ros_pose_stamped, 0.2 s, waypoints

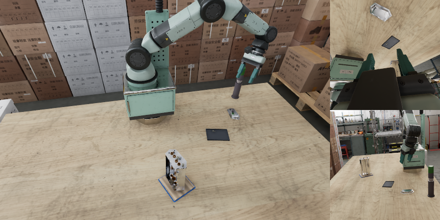R 99 486 244, 23 -36 -91, 82 57 -2, 58. Camera 904 -67 800, -75 13 -65, 18 98 -1
pose: {position: {x: 0.0993, y: 0.4857, z: 0.2444}, orientation: {x: 0.448, y: 0.867, z: -0.109, w: 0.186}}
gripper: {position: 0.0583}

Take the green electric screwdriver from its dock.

pose: {position: {x: -0.0232, y: 0.5385, z: 0.2544}, orientation: {x: 0.362, y: 0.931, z: -0.019, w: 0.039}}
